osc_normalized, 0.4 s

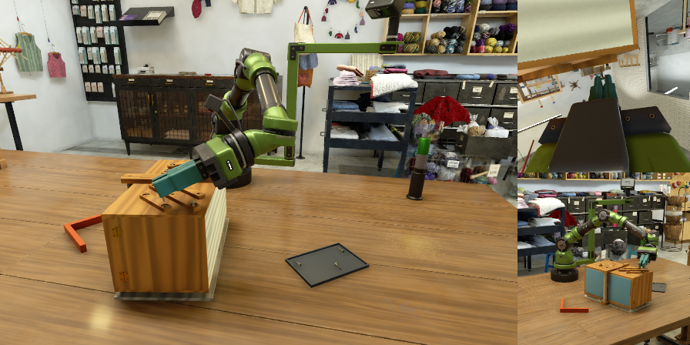R 589 75 212, 49 -79 -35, 85 52 2, 6. Camera 1021 324 400, -93 -19 -33, -21 98 1

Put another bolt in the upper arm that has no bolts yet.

[-0.001, 0.002, -0.050, 0.000, 0.000, 0.000, 1.00]
